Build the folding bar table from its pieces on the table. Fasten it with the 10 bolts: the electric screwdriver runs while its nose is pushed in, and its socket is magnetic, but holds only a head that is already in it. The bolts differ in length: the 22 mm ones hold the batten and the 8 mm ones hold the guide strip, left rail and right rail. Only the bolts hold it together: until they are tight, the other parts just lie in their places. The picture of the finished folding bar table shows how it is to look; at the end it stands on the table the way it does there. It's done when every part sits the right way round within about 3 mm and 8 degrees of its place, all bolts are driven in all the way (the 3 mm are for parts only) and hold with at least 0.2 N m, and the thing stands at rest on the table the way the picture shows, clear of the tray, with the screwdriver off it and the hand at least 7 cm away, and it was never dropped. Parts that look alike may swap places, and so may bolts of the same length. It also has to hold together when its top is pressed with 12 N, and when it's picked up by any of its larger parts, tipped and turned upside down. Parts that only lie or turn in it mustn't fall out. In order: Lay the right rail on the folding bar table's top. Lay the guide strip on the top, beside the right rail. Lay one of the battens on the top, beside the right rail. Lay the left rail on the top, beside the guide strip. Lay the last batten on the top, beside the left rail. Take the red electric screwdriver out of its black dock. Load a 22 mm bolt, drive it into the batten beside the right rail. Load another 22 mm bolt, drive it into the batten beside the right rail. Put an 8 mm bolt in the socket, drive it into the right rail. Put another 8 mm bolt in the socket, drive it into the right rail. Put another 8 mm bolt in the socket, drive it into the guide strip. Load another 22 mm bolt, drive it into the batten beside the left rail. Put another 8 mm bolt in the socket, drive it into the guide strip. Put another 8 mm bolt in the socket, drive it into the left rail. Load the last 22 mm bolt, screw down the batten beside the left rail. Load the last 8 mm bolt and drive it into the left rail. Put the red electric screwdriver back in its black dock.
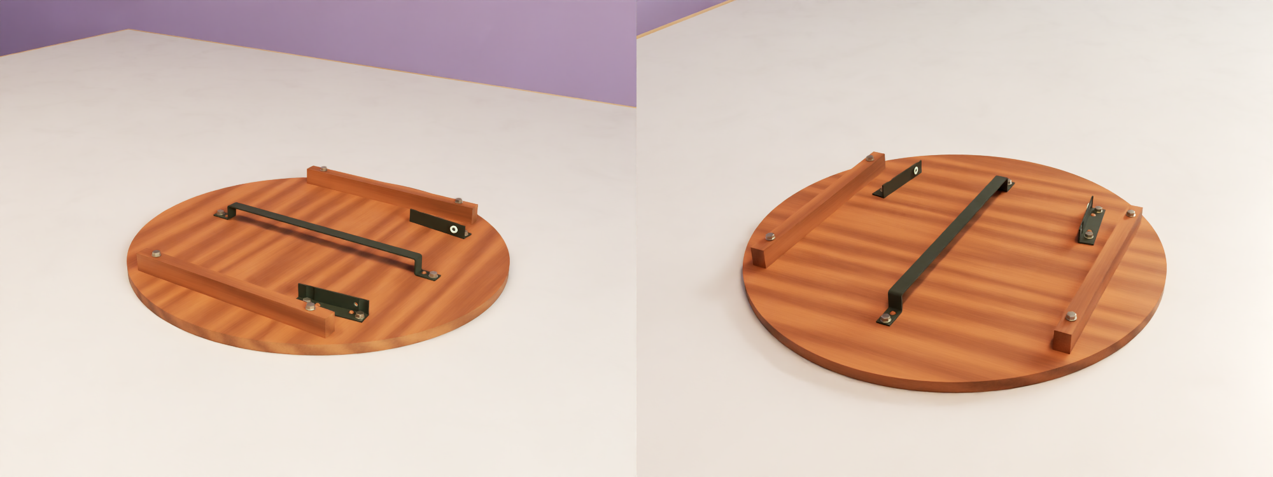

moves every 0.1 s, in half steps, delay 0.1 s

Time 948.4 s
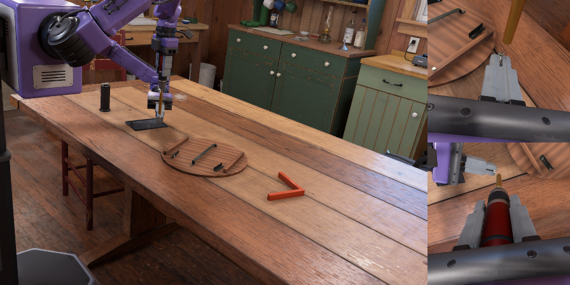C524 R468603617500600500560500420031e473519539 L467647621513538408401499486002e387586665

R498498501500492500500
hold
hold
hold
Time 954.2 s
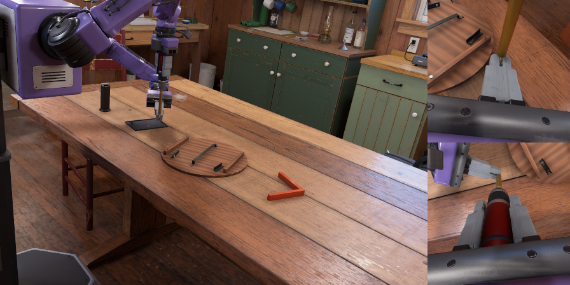C524 R467603618501600500565499424031e473520539 L467644618513538408401499486002e386584667

hold
hold
hold
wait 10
L500500500500500500514
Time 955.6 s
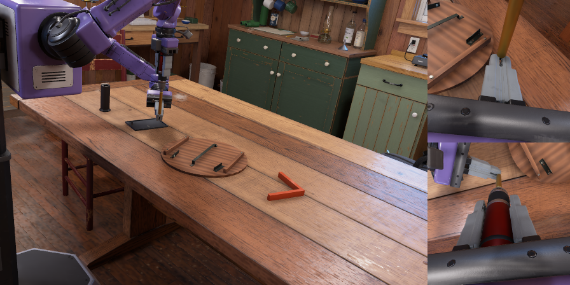C524 R467603618501600500565499424031e473520539 L467644618513537408401499486002e386584667

L500500500500500500508
hold
hold
hold
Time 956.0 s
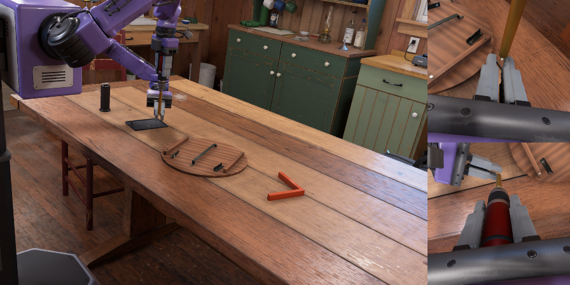C524 R467603618500600500565500424031e474520539 L467644618513537408401499486010e386584667

hold
hold
hold
hold
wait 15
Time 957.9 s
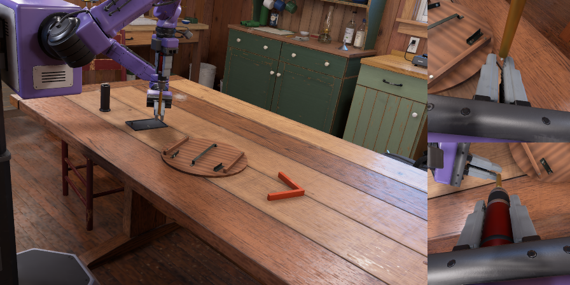C524 R467603618500600500565500424031e474520539 L467644618513537408401499486010e386584667

hold
hold
hold
hold
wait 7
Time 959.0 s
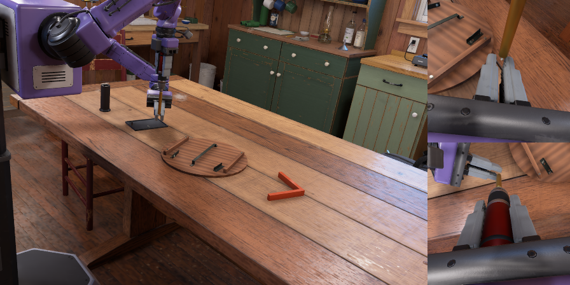C524 R467603618500600500565500424031e474520539 L467644618513537408401499486010e386584667

hold
hold
hold
hold
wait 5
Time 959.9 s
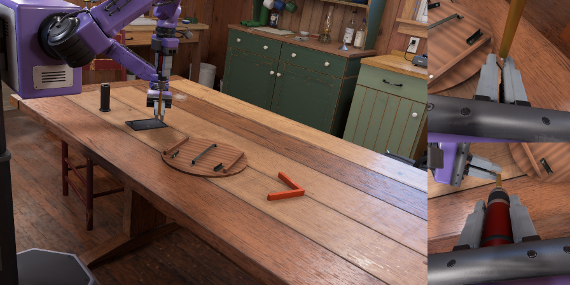C524 R467603618500600500565500424031e474520539 L467644618513537408401499486010e386584667

hold
hold
hold
hold
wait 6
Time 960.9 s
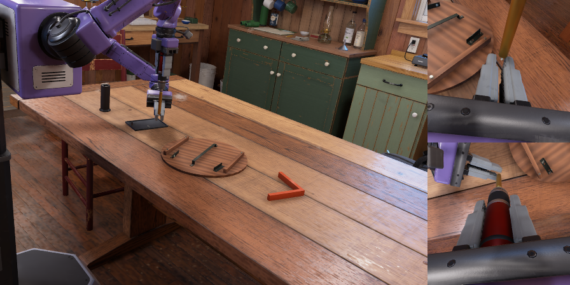C524 R467603618500600500565500424031e474520539 L467644618513537408401499486010e386584667

hold
hold
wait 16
L499500502
L496504520
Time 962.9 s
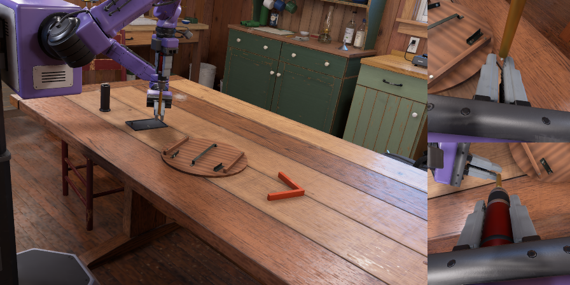C524 R467603618500600500565500424031e474520539 L467644618513537408401499486010e386584667

L493510540501500496500
L487512552509508482500
R502498499 L481510553519520464503
R517496486 L477506543530530448503
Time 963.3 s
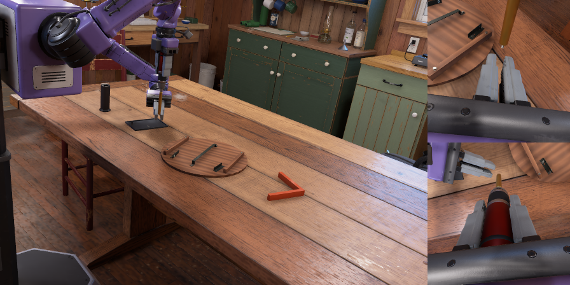C524 R467603618500600500565500424031e474520539 L465646625513539409401505488012e384584668

R536494469501498498500 L474504532534536439496
R563494448500496500500 L473504521535538437500e469478528
R585496431500494500500e531516428 L474504519535542437500
R597498424500494500500 L474504519537544438504
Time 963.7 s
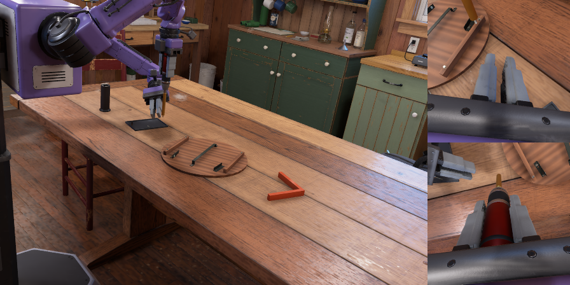C524 R474603612500600500566500425031e477521531 L461647630511552415409539512013e379580672

R602502421500494500500 L475504520536548440500
R603504424498494499500 L475502520536550442500
R603508426498494499500 L475504520535554444500
R601518425498494499500 L474506519535556446500e475488516
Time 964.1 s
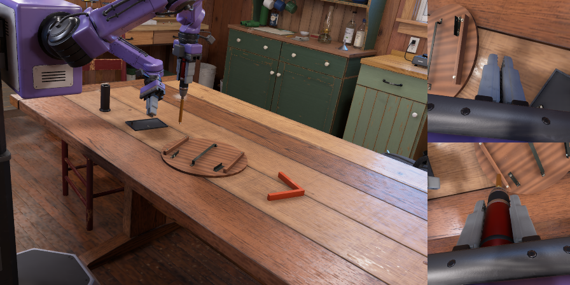C524 R492604599500600500569500428031e482526518 L457648634510566425436562546007e374577676

R599526425500494500500e520542437 L475504520533558449500
R597534424 L475504520533560451500
R596540422500496500500 L475504522532562453500
R593544423500494500500 L475506522534564456500
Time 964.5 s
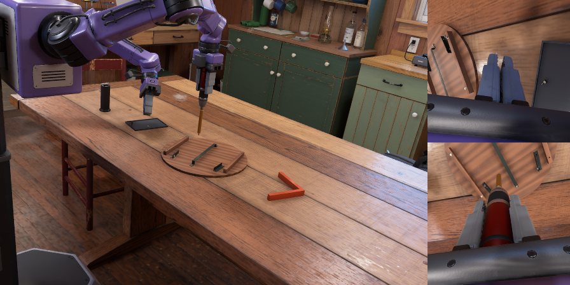C524 R509608587500600500571500430031e485533508 L453649637508577437477563574007e370575679

R590548426501494498500 L473508521533566460500
R576554441 L473508521532568461500e481496509
R554558457 L473508521531570465500
R531554478500498500500 L473508521530570467500
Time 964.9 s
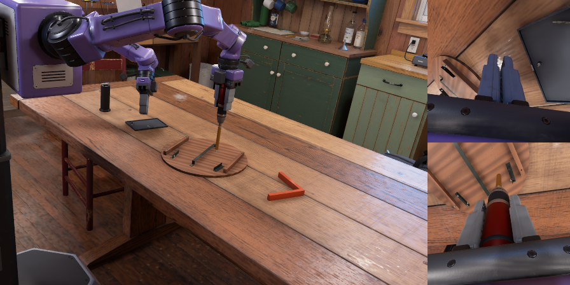C524 R524617575500600500573500432031e486540503 L449650641506586450523548585007e367573680

R513544491 L475508522530572469500
R502528499 L475510522531574472500e486498504
L474510524530576475500
L472510523529576479500
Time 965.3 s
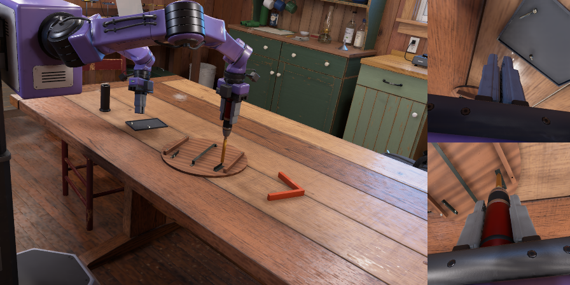C524 R527625573500600500574500433031e487542504 L445651644504593464565525572007e364573681

L472510523530576482500e489500503
Re501506498 L475510522530576484500
L477512522529576488500
L480528519524564490500
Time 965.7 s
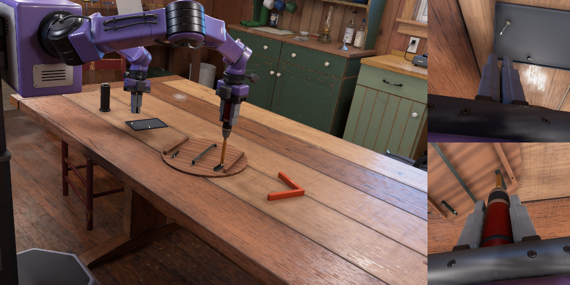C524 R527625573500600500574500433031e488543503 L440653648502598480592506538007e362573682

L486546513517548492500
L492556506509528496500
L497552503
L499534502
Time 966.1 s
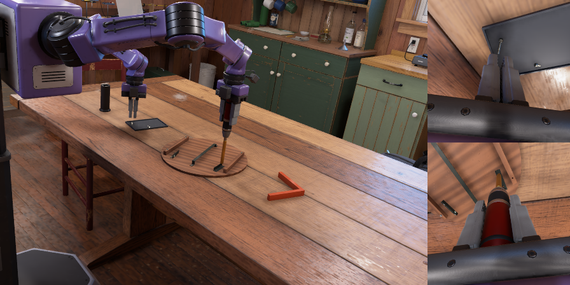C524 R527625573500600500574500433031e488543503 L438661650501599489599500512007e363576681

hold
hold
L498500499
L498500499
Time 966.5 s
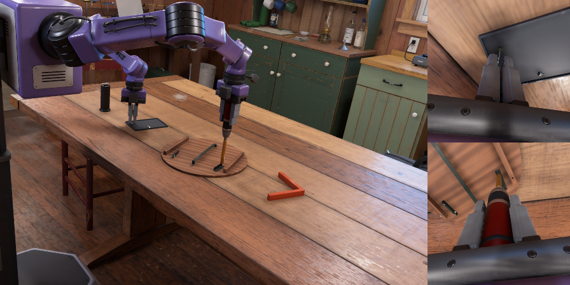C524 R527625573500600500574500433031e488543503 L438664650501599489599500511007e363577681

hold
hold
hold
hold
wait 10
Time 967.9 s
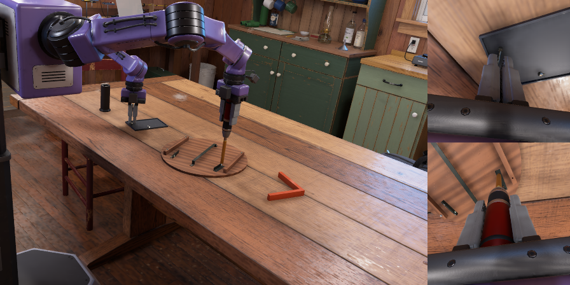C524 R527625573500600500574500433031e488543503 L438664650501599489599500511007e363577681

hold
hold
hold
hold
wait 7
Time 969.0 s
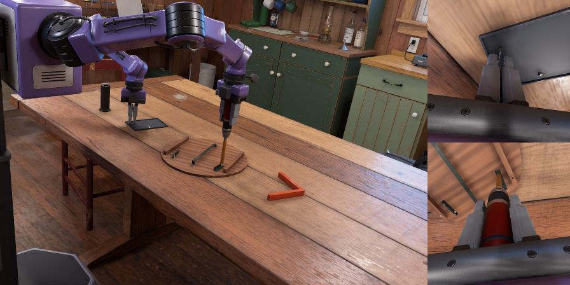C524 R527625573500600500574500433031e488543503 L438664650501599489599500511007e363577681

hold
hold
hold
hold
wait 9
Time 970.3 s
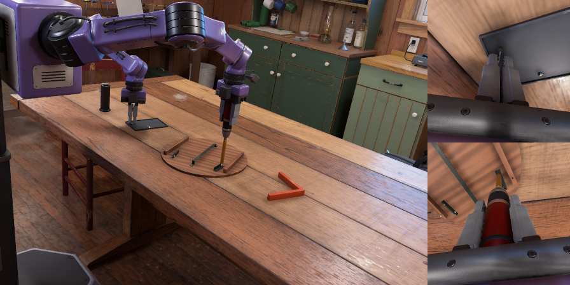C524 R527625573500600500574500433031e488543503 L438664650501599489599500511007e363577681

R500498500
R502498501
R502500501
R502502501
R500504500
R500504500
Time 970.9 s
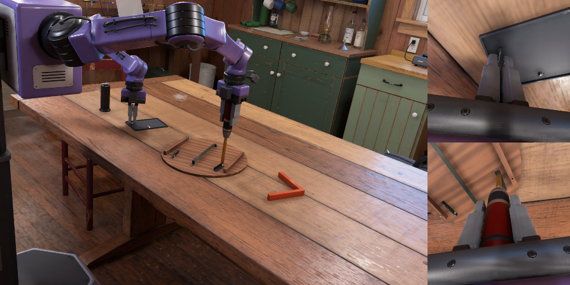C524 R527626573500600500574500433031e488543504 L438664650501599489599500511007e363577681

R500504500
R500504500
hold
hold
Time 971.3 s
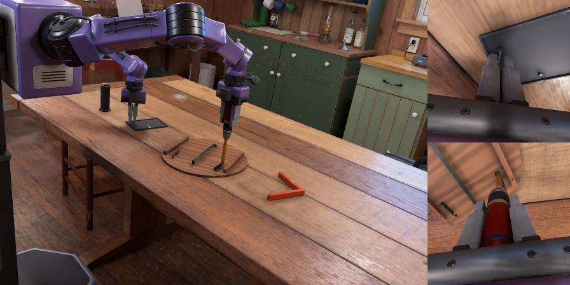C524 R527627573500600500574500433031e488544504 L438664650501599489599500511007e363577681

hold
R498498499
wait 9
R499500502
hold
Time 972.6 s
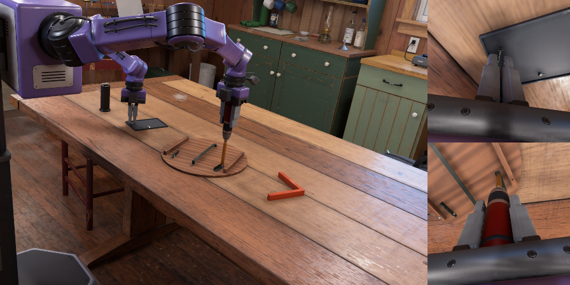C524 R527627573500600500574500433031e488544504 L438664650501599489599500511007e363577681

R500502500
R500502500
hold
R500502500
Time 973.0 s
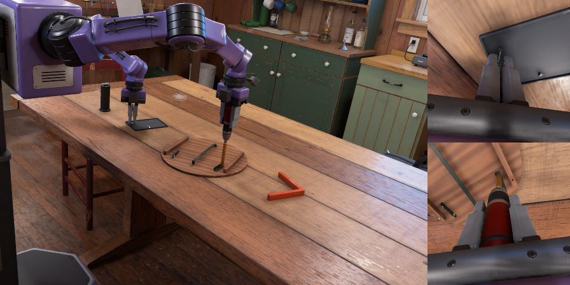C524 R527628573500600500574500433031e488544504 L438664650501599489599500511007e363577681

hold
hold
R500504500
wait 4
R499504502
hold
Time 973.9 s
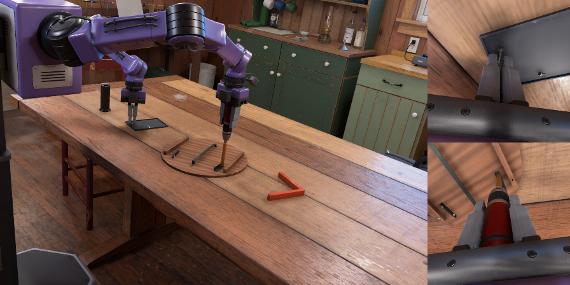C524 R527628573500600500574500433031e488544505 L438664650501599489599500511007e363577681

hold
R502504501
hold
R501506498
hold
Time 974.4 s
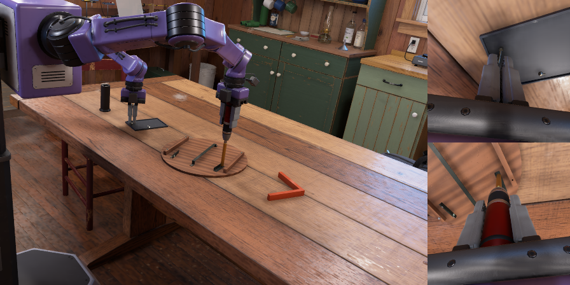C524 R527628573500600500574500433031e488544505 L438664650501599489599500511007e363577681

hold
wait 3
R500506500
hold
hold
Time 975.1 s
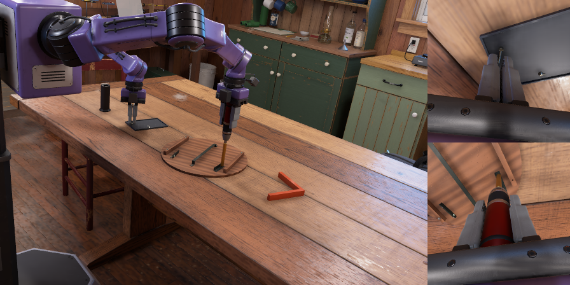C524 R527628573500600500574500433031e488544505 L438664650501599489599500511007e363577681

hold
hold
R502506501
hold
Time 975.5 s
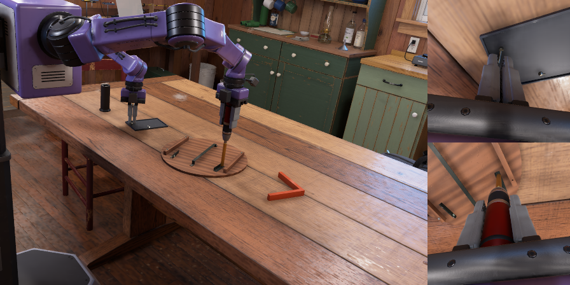C524 R527628573500600500574499433031e488544505 L438664650501599489599500511007e363577681

hold
R501508498
hold
hold
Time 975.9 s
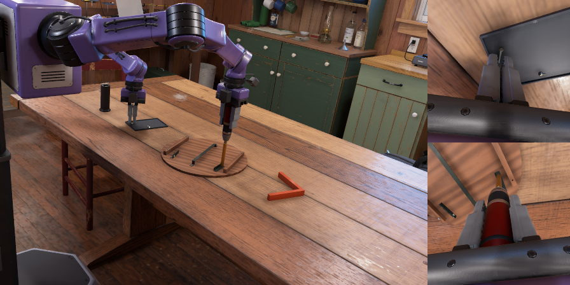C524 R527628573500600500574500433031e488544505 L438664650501599489599500511007e363577681

R500506500
hold
hold
R502508501
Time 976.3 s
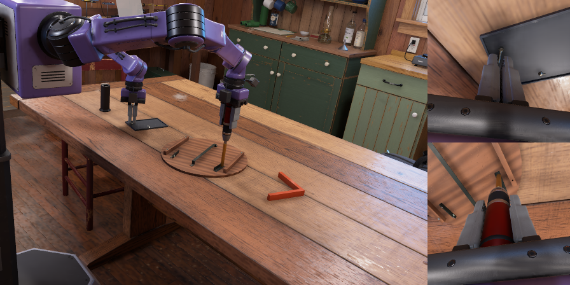C524 R527628573500600500574500433031e488544505 L438664650501599489599500511007e363577681

hold
hold
hold
hold
